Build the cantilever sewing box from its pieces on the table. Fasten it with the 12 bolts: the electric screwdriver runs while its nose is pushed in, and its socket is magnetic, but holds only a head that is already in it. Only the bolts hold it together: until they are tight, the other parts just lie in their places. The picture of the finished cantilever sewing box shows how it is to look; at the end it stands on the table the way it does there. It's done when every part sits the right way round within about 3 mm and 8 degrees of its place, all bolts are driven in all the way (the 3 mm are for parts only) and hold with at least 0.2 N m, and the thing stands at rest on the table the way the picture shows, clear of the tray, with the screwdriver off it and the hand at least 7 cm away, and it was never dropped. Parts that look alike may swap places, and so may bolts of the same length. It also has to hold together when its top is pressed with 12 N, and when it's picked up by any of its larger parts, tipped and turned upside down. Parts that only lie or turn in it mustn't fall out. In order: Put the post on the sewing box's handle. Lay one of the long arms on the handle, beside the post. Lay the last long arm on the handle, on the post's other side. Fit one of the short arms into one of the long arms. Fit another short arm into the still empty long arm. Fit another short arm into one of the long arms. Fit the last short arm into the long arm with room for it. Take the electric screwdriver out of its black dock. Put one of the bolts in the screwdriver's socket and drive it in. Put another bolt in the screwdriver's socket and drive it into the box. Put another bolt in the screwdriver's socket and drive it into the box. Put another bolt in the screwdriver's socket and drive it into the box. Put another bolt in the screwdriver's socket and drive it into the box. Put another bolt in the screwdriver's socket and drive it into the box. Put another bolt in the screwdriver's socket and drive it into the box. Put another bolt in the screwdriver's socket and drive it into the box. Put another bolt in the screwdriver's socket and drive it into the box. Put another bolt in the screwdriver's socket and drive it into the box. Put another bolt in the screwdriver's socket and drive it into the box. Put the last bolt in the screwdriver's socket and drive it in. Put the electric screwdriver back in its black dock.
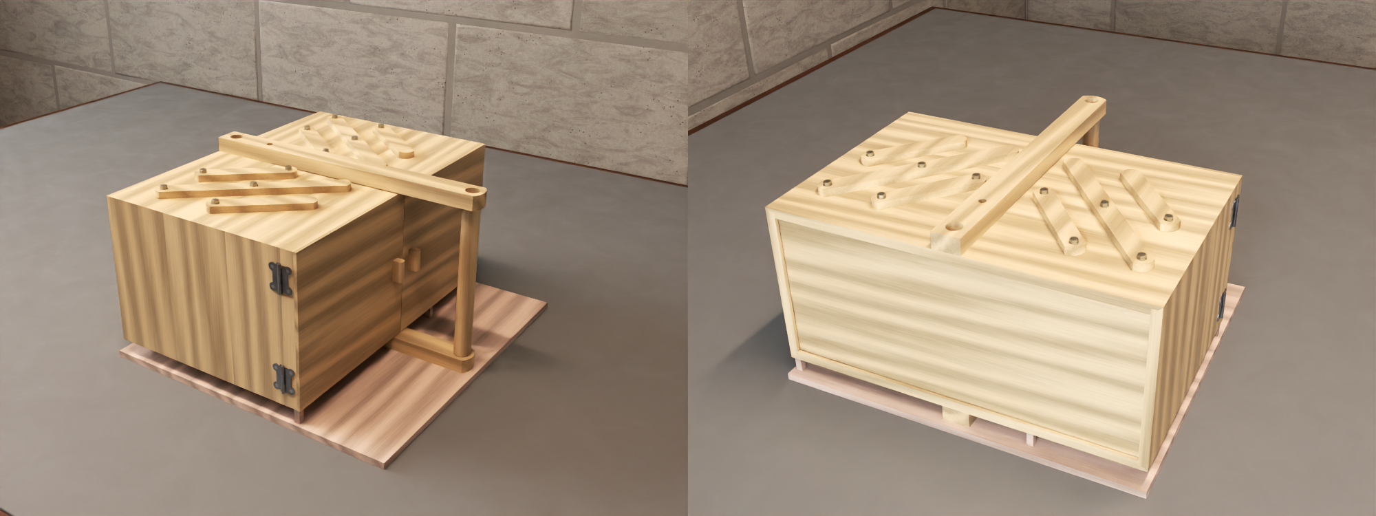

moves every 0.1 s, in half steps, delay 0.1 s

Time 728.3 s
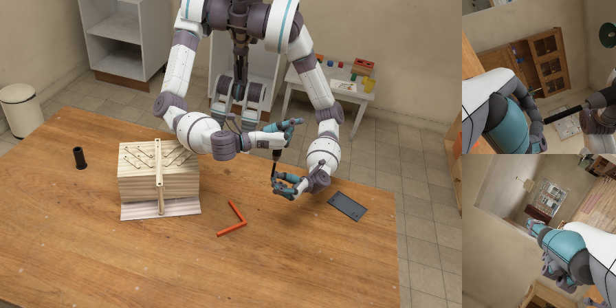C541 R569675497565490575575495434000t585617598i532547579m507544572e456717566 L558729482405469510510503600000t524450633i528435635m509444579e643741611

R507500504e490492495
hold
hold
hold
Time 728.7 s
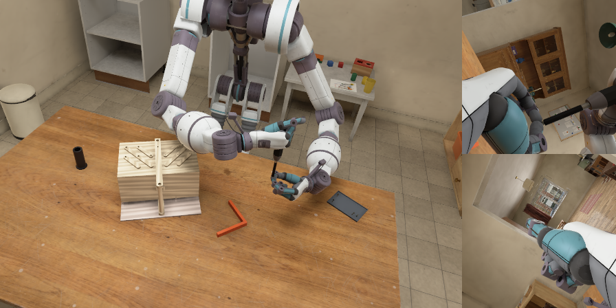C541 R570675498565491575575495434000t585617598i532547579m507544572e455716565 L558728481405469510510503600000t524450633i528435635m509444579e643741611

hold
hold
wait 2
L498498501503500495500e505498503
L501498502505500488500
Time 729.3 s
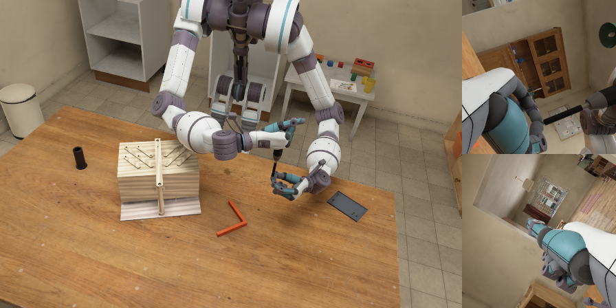C541 R570675498565491575575495434000t585617598i532547579m507544572e455716565 L558729482405469510510502600000t524450633i528435635m509444579e643741611

R498498501 L501498502505500484500e530478501
R498498501 L502498501507500483500
R501500498500510500500 L501498502506500486500e525478501
R508500491500526500500 L502500501505500490500
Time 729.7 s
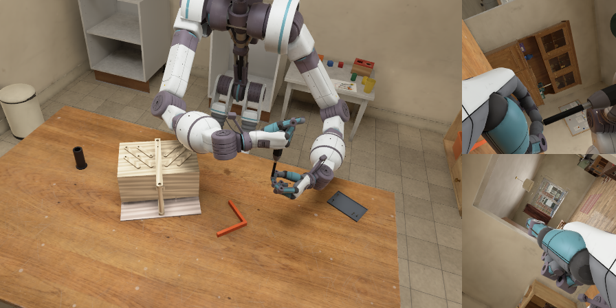C541 R570675497566490575575495434000t585617598i532547579m507544572e455716565 L558729482403479509510497599000t524450633i528435635m509444579e648737611

R513500488499538498500i500501496e468530531 L501500502503500495500
R515498487498542499500
R513500488498542501500 Lt500495497
R513496488498542501500
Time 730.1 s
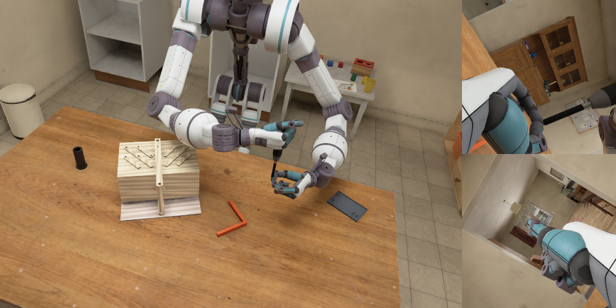C541 R573675494583490556555495417000t585617598i531547579m507544572e449720570 L558729482402482508510495599000t525450633i528435635m509444579e651735611

R508500491500530500500
R503498497499514498500i501501496
hold
R502498499
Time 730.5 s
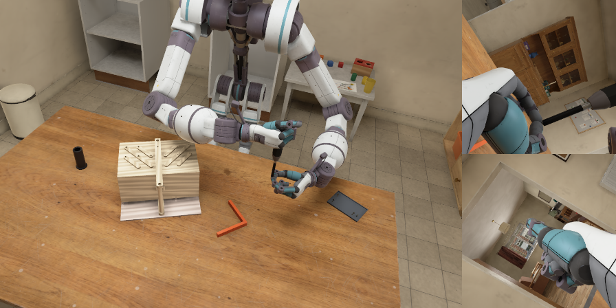C541 R575675492591490541541495409000t585617599i532547579m507544572e444723574 L558729482402482508510495599000t524450633i528435635m509444579e651735611

hold
Li500502499
L498500501
R501498498498506501500 L498500501501500498500
R508500491499522502500 L500500500
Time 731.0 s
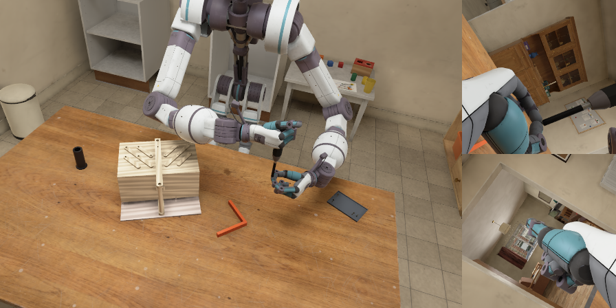C541 R575675491591489541540495409000t585617599i532547579m507544572e444723574 L558729482402482508509495599000t524450633i528435635m509444579e651735611

R511500488499532502500e452472494 L500500500503500497500
R506498492498528501500e450464488
R502500493500520500500 L501500502501500498500
R502502493500516500500
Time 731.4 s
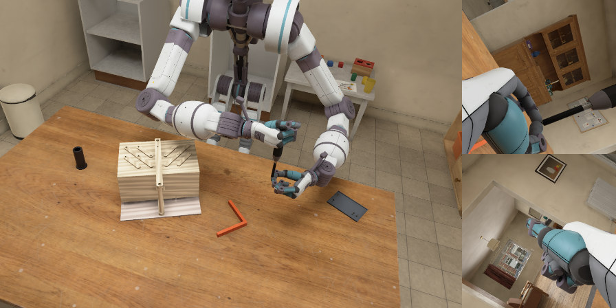C541 R577675489597490523523495403000t585617599i532547579m507544572e437719573 L558729482402484508509493599000t524450633i528435635m509444579e653733610

R505500496498514501500 L500498500
R505500496498516501500e512520513 L500498500501500498500
R507498496500520500500e559578543
R505498490500526500500i500502496e592606560 L501498502501500498500
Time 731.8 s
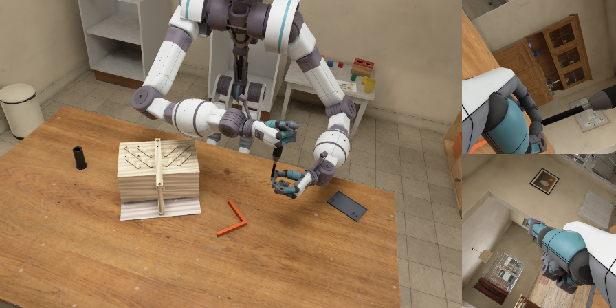C541 R578675487599490513512494401000t585617599i532547579m507544572e434716572 L558729482401485508509492599000t524450633i528434635m509444579e654732610

R504500486500530500500e609608569 L501500502501500498500t502495497
R504496484500534500500
R502498480502540499500e647592583
R500500479502544499500e640574576
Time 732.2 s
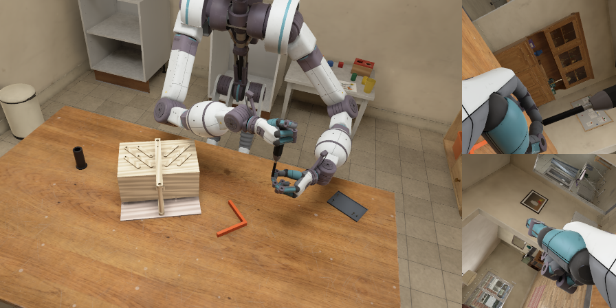C541 R578675483599490492492494401000t585617599i531547578m507544572e454735585 L558729482401486508509492599000t524450633i528434635m509444579e656731609

R498500480500544500500e629552567
R496500480500544500500e624538562
R497500482500536500500e591522543
R501500498500508500500e482494489 L500500500501500498500
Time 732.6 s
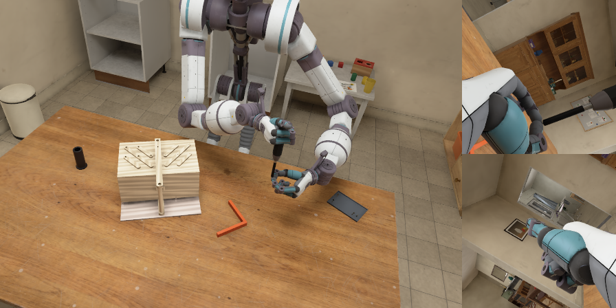C541 R577675478593490464463494407000t585617599i531547578m507544572e478747598 L558729482401486508509491599000t524450633i528434636m509444579e656731609

R502500508502482499500e390464442
R495500504502482499500e394460442 L498498499504500493500
L496502501505500490500
R502498499501496502500e471484480 L503498503503500491500
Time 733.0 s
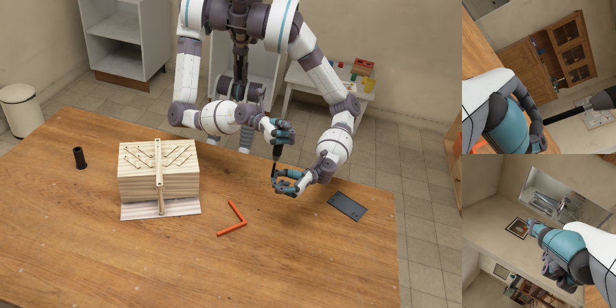C541 R577675479594489469468495405000t585617599i531547578m507544571e468743592 L558729482401490508509489599000t524450632i528434636m509444579e658728609

R507492502e477484480 L506498505502500493500t501496498i501504499
R502486499 L502498501503500495500
R499484498 Lt500497499i500503499
R499476498e489484478 Li500503498m500500502
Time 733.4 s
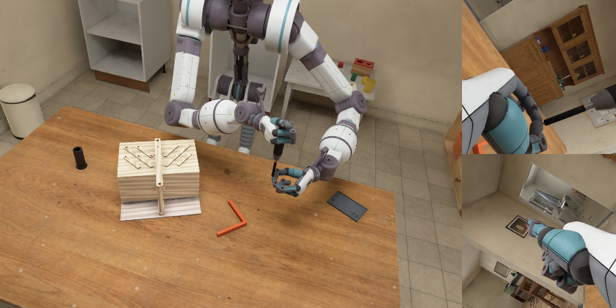C541 R578674479595489470470495405000t585617599i531547578m507544571e464740589 L559729482400494507508487599000t525449632i528434636m509444579e663723607

R502474499e484480476 Lt500498500i501504498
R500482500501500502500 Li501504498m500501502
Lt500498499i501504498
Lm500500499
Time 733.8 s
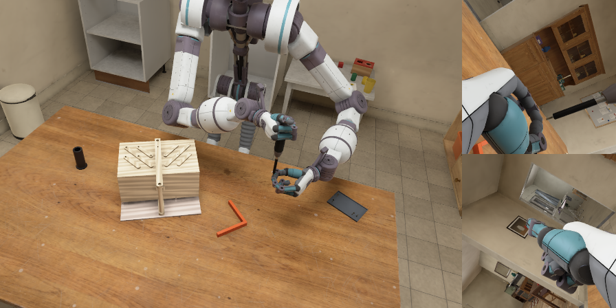C541 R578670478595489470470495405000t585617599i531547578m507544571e462738586 L559729482400494507508487599000t525449633i528436636m509445581e663723607

Lm500499500
Lt500497499m500500501
Lm500500501
hold
Li500503498
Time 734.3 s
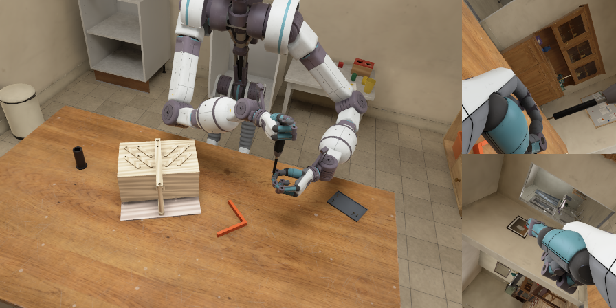C541 R577670478595489470470495405000t585617599i531547578m507544571e462738586 L559729482400494507508487599000t524449633i528436636m509445581e663723607

Lt500498499m500500501
hold
hold
hold
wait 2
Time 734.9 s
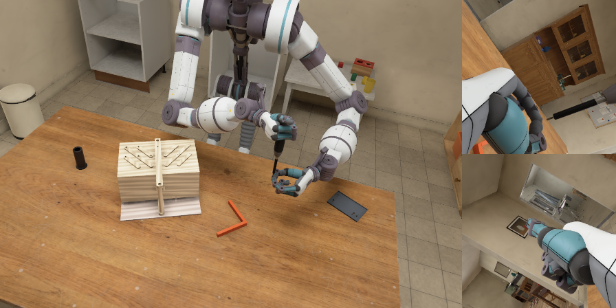C541 R578670478595489470470495405000t585617599i531547578m507544571e462738586 L559729482400494507508487599000t524449633i528436635m509445582e663723607

hold
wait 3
R498498501
R496494499503500503500
R486490494505502503500e481488487 L494500502499500498500i500502498
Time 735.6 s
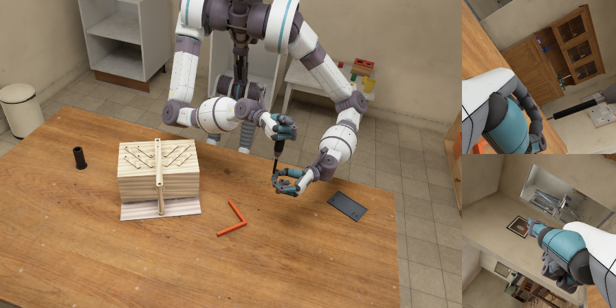C541 R577670478595489470470495405000t585617599i531547578m507544571e462738586 L559729482400494507508487599000t524449633i528436635m509445582e663723607

R469488489509502503500 L487498506496502495500t500501500i500499499m500500503
R447488483516502504500 L476500511495506489500t500504501i499495500m500503506
R424482477520502504500i501501496e427462474 L461498516492508481500t500505501i499495500m500501505
R412476479522500504500e410450471 L444498521489510476500
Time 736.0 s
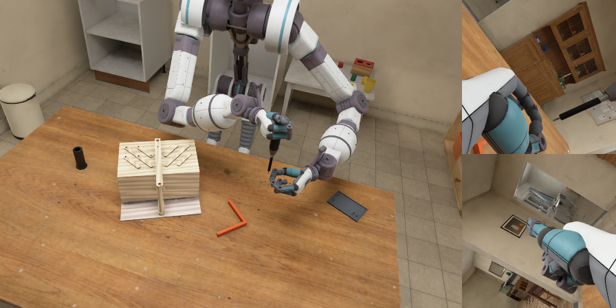C541 R572668476595492469469501405000t585617599i531547578m507544571e457735583 L556729483400498509509488599000t524450632i528434635m509446585e664721606

R406472481525498505500e399438470 L430498526485512473500m500500503
R404466488525496505500e391430473 L425500527486514469500m500501504
R403462496523492506500e385424479 L425498529486514467500m500500503e528418420
R406468508520488504500e383426492 L429498528486514467500m500499503e518424423
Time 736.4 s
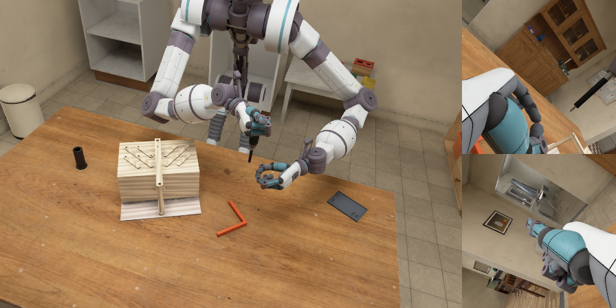C541 R553663472595498468469516406000t585617599i532547578m507544571e438724578 L543730488403517517516495599000t524453633i527430635m509447590e669710595

R411474517518486503500 L432498529487514471500e507438427
R413480524515486502500e391440519 L435496526485512473500e498448432
R416488534511482503500 L434500529487512471500e488466439
R417492542509480501500 L432498529484514469500
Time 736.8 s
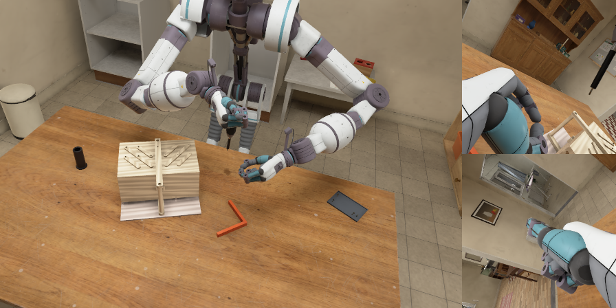C541 R534658475597502476477528407000t585617599i532547578m507544571e417712579 L529731495411539523525500597000t524454633i527430635m509446593e671698580

R415496549504478499500 L428500531484514469500
R412502554501476498500 L422502532486514469500
R414502560497476497500 L420498531486514467500
R417508563494476495500 L418496532483514465500
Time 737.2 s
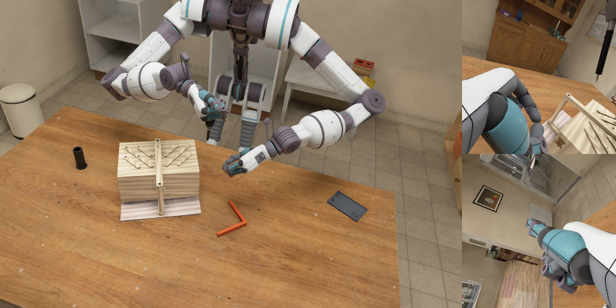C541 R518657486599501490490531405000t585617599i532547578m507544571e397704590 L514732501424559526534503594000t524454633i527430635m509446593e663701571

R422522566492476494500 L418500533484514467500e424538442
R426532567489476493500 L419500535484514467500
R432542565488478493500 L419500535484514467500
R436548564486480494500 L419498535484516467500
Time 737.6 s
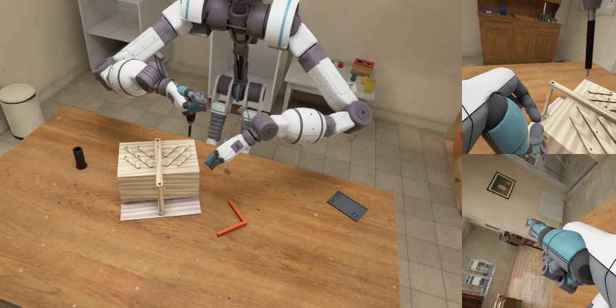C541 R501661500600496505506526404000t585617599i532546578m507544571e385705608 L498733508442578525545504589000t524454633i527430635m509446593e648710560

R436550564483482493500 L418498533484516467500
R434552564481482493500 L420500533484514467500
R436552566479484494500 L428502531487512471500
R439550567479484492500 L439502527488512474500e409498448
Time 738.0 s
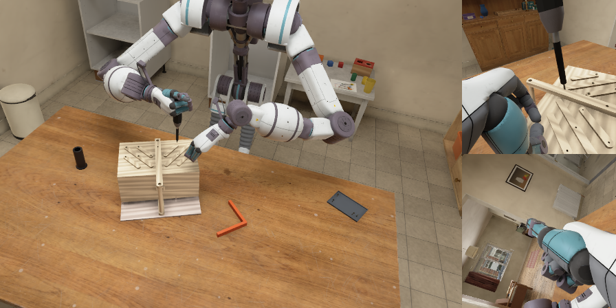C541 R488670514598493518519515403000t585617599i532546578m507544571e385717626 L483734514464591520554503584000t524454633i527430635m509446593e627715547

R446548563481486493500 L456502520492508481500
R456546553482486495500 L472500513494506487500
R470538539486490496500 L485500507
R480534525491492497500
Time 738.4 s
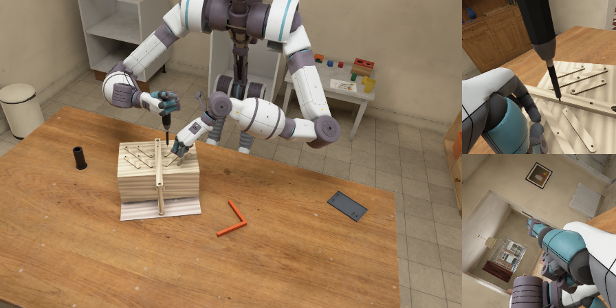C541 R476679527596491527527500404000t585617599i532546578m507544571e389727641 L473734519478596516560500580000t524454633i527430635m509446593e612715539

R491526511 L500500500500500500500
R499518502
R502510499
hold
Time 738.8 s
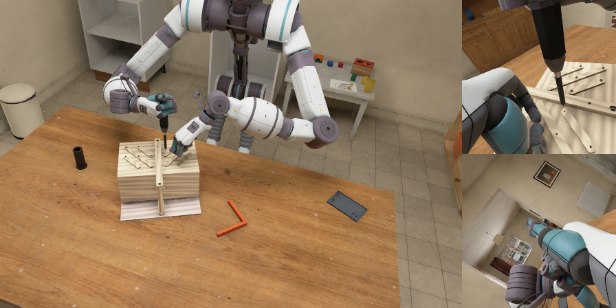C541 R473684530595490531530496405000t584617599i532546578m507544571e392730644 L473734519479597516560500580000t524454633i527430635m509446593e611715539

hold
hold
R500498500499500502500
hold
hold
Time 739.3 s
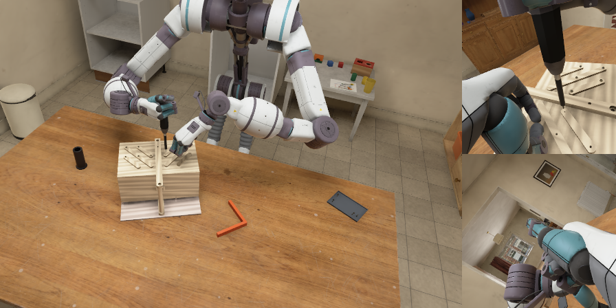C541 R473685530595490531531496405000t584617599i532546578m507544571e392731644 L473734519479597516560500580000t524454633i527430635m509446593e611715539

hold
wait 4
R500502500
R500504500
R500508500
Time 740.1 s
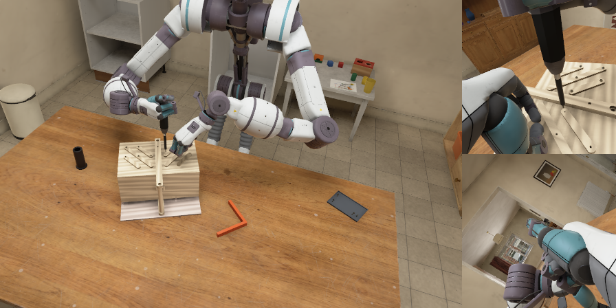C541 R473685530595491531531496405000t584617599i532546578m507544571e392731644 L473734519479597516560500580000t524454633i527430635m509446593e611715539

R498512501
R498516501
R500514500
R500512500
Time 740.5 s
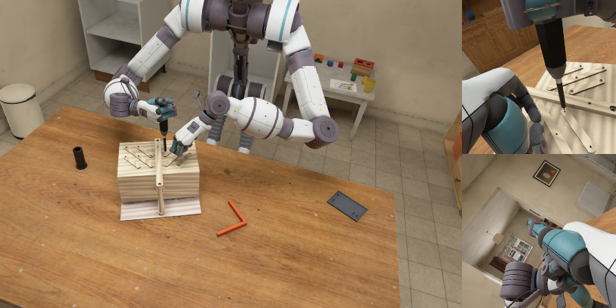C541 R473688530595490531530496405000t584617599i532546578m507544571e393731645 L473734519479597516560500580000t524454633i527430635m509446593e611715539

R500508500i500502496
R498506501
hold
hold
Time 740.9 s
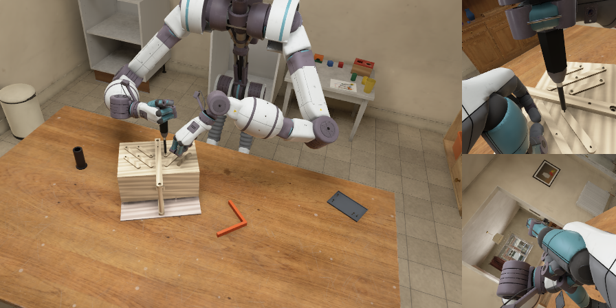C541 R473690530595490531531496405000t584617599i532546577m507544571e394732645 L473734519479597516560500580000t524454633i527430635m509446593e611715539

R500500500
hold
hold
hold
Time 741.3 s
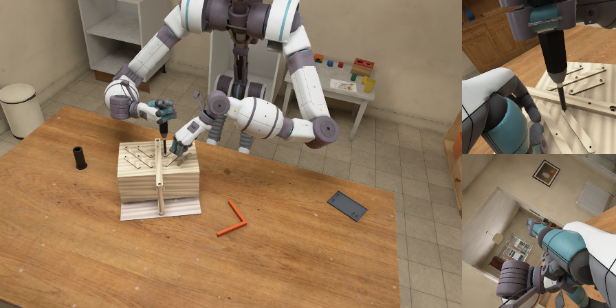C541 R473690530595491531531496405000t584617599i532546577m507544571e394732646 L473734519479597516560500580000t524454633i527430635m509446593e611715539

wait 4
R500500500
R500502500
R500506500
R500506500
R500506500
R501506502
